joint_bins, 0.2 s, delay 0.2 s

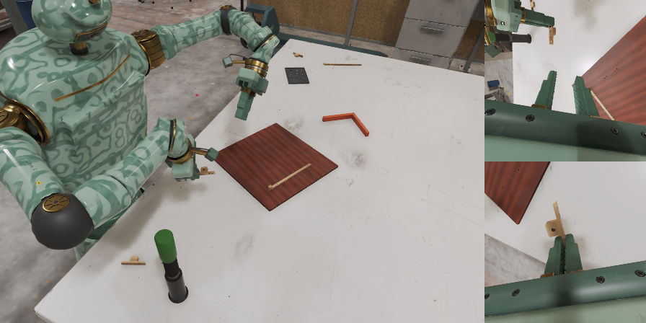R joints 105 25 -95 120 108 -75 90, 403 21 121, -1 38 -92, 44 -83 -35, 4. L joints 114 68 -90 115 148 -78 65, 464 192 230, 0 -65 -76, 0 76 -65, 27. Torso joints 213. Base. Camera 821 -532 792, -32 66 -68, 90 44 0

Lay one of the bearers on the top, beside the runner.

123 122 138 116 123 147 145 0 131 123 119 131 122 141 125 62 127 128 128 128
